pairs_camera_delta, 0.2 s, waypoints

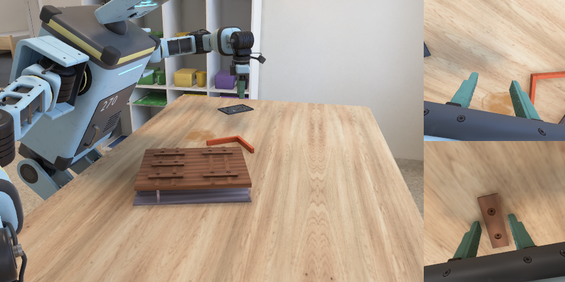R -283 343 525, 1 93 38, -81 -22 55, 46. L 116 -190 1456, 1 92 38, 5 38 -92, 54. Base. Camera 1286, -1 -93 -38

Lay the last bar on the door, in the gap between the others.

R: position x=+0 y=+0 z=+0 rotation rx=+0.1 ry=-0.4 rz=-0.2 grip=-46 | L: position x=+0 y=+0 z=+0 rotation rx=-0.1 ry=+0.8 rz=+0.1 | base forward=+1 left=+1 turn_left=+0.0
